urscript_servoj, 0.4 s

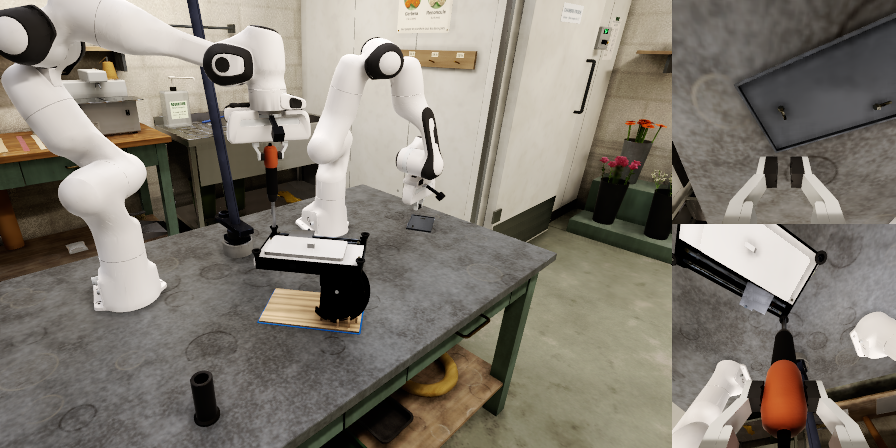R joints 47 -29 8 137 2 71 -107, 290 -31 402, 3 -1 -100, -34 -94 0, 34. L joints -30 15 -31 156 36 13 93, 199 717 55, 0 0 -100, 15 -99 0, 11. Camera 1133 -550 649, -69 60 -41, 65 76 2
servoj([0.8147, -0.5062, 0.1349, 2.3944, 0.0399, 1.2370, -1.8703]) # right
rq_move(146) # right
servoj([-0.5228, 0.2682, -0.5336, 2.7226, 0.6316, 0.2245, 1.6318]) # left
rq_move(220) # left

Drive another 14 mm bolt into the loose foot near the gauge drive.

servoj([0.8148, -0.5067, 0.1346, 2.3926, 0.0403, 1.2386, -1.8706]) # right
rq_move(255) # right
servoj([-0.5347, 0.2896, -0.5083, 2.7065, 0.6606, 0.2235, 1.6305]) # left
